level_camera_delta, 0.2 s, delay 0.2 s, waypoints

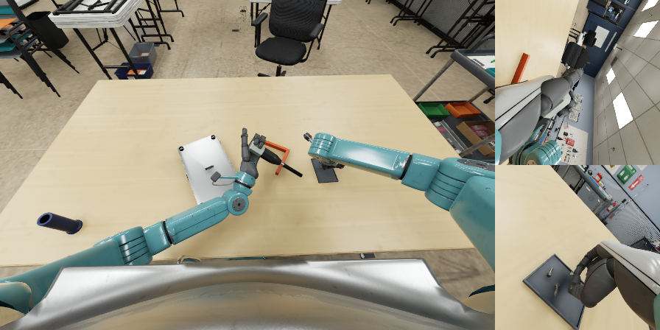R 331 587 356, 6 100 4, 98 -6 18, 0, tips 18 38 106, 20 51 108, 7 45 63. L 50 378 352, 47 -80 39, -10 -48 -87, 0, tips 66 -94 80, 22 -43 78, 5 -41 76. Base. Head -1 58. Camera 1368, 0 85 53, 100 0 0

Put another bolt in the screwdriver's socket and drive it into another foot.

R490475490515473513500t501509495i502491494m500499500 L500500499500500500500t498499500i501500494m500499494 B500500500
